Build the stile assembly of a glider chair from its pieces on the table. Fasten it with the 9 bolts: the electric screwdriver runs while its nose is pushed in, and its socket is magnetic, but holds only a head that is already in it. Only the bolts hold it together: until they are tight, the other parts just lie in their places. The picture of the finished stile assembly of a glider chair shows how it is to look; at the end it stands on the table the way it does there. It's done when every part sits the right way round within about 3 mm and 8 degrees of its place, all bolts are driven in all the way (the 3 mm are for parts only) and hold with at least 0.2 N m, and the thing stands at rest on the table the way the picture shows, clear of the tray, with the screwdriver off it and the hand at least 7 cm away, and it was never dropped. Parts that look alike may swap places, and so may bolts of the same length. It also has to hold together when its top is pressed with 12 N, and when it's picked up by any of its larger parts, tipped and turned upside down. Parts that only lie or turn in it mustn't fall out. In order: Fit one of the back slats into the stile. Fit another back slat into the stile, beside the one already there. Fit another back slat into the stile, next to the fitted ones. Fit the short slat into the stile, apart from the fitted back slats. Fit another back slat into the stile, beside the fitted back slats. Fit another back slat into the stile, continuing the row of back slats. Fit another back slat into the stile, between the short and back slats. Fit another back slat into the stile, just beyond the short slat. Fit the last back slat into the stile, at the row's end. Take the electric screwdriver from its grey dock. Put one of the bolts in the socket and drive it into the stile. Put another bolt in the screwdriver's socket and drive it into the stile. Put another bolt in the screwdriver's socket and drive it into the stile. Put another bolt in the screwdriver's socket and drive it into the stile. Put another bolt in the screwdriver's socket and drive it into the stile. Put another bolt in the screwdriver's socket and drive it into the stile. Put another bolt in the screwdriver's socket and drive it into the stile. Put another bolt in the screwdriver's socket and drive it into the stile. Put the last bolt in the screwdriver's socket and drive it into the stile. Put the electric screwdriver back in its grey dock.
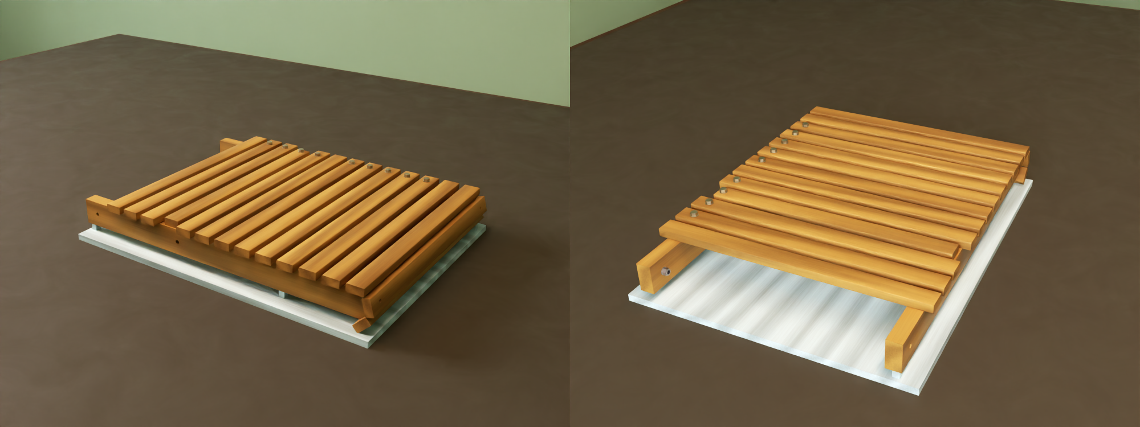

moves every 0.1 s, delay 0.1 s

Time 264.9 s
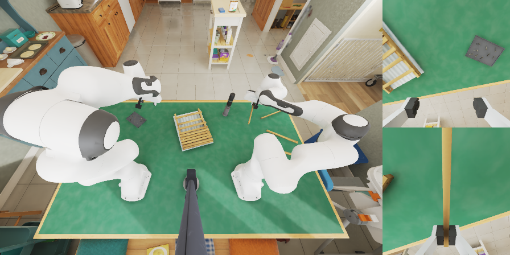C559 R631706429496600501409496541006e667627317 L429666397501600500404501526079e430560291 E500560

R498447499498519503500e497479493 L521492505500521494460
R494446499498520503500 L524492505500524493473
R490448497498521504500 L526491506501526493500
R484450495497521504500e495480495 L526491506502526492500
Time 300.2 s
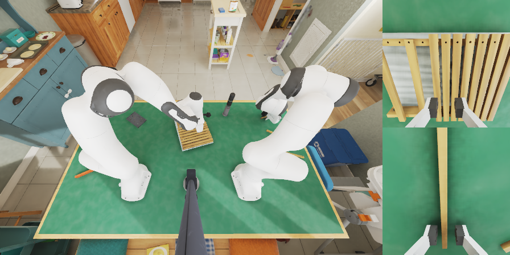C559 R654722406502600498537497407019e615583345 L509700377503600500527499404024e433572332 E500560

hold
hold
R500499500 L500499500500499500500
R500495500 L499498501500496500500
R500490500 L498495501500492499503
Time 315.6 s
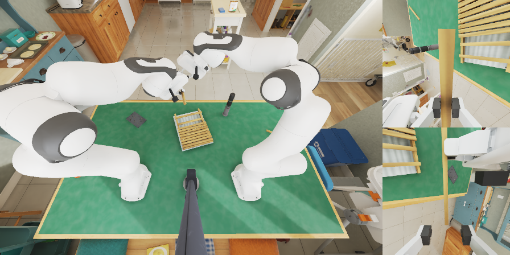C559 R490636429432571483430430486050e582571336 L487646401565574517427567490015e420559293 E500560

R547504488491510492500 L504525490510518515500
R549507486490512491500 L505526490510518515500
R551509485490513490500 L505526490510519514500
R550509485491513490500 L505528490509520514500
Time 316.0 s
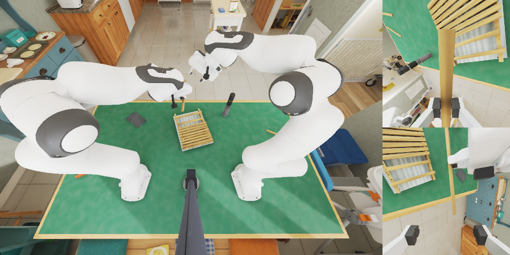C559 R510637424437576483422437505080e585565325 L489656397553584513416550520015e421559296 E500560

R551509485491513490500 L505529490507520514500
R552510485491513490500 L505529490506521514500
R552511485492513490500 L505530490506521513500
R551512486492513491500 L505531490505522512500
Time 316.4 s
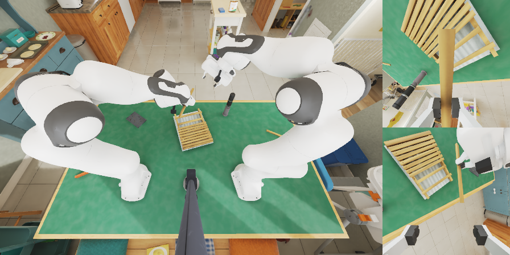C559 R531641418445582485418450529080e586561314 L491668393538592509419528551015e423560304 E500560

R550513486492513491500 L504533490504522512500
R550513486492514490500 L504533491503522512500
R550513486493514490500 L504534491502522512500
R550515486494514491500 L505535491501523512500
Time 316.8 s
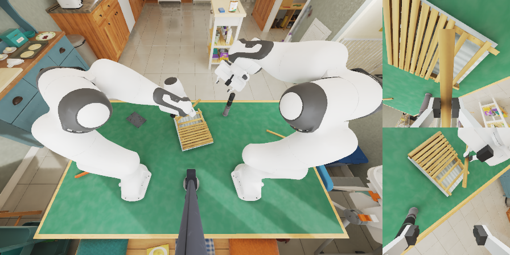C559 R550645412452586486420463548080e586559306 L492680389524597505433512574015e424562315 E500560

R550516485494514491500 L504534492500521511500
R550517485494515491500 L504532492500519509500
R549517486495515491500 L502530494500514506500
R549519485495514491500 L501529495500509504500
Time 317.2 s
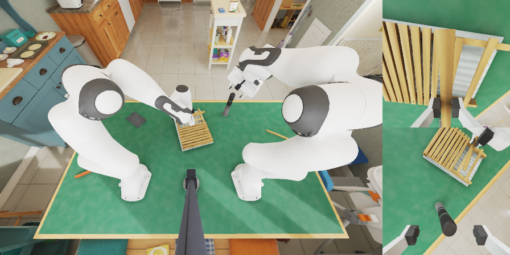C559 R572651406460591487429478567080e586559301 L494694385508600501459502591015e427568327 E500560

R549519485496514491500 L501524498500505502500
R549519486496515491500 L501520499500502501500
R548520486496515491500 L500514500
R548522486496515491500 L499510499
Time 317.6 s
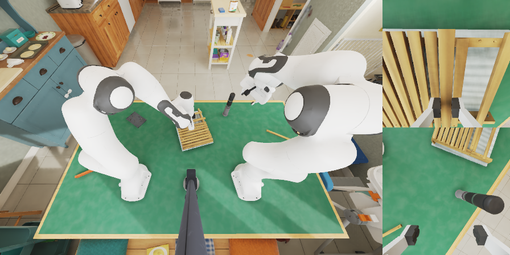C559 R595660399470595489446492584080e587558300 L495707384502600500471500596015e431573335 E500560

R547523486497515492500 L500504500
R547524487498515492500
R547524487498514492500
R547524487498514492500
